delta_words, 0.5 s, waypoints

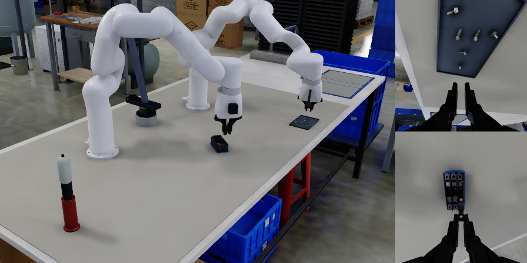R 131 681 1542, -3 100 1, 96 2 27, 9. L 550 717 1900, 11 94 33, -95 0 33, 13. Camera 788, 1 41 91, 100 -2 0

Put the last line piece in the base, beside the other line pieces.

R left 1 down 2 near 4 tipnear 1 ccw 1 tipright 1 close 9 L right 0 tipnear 1
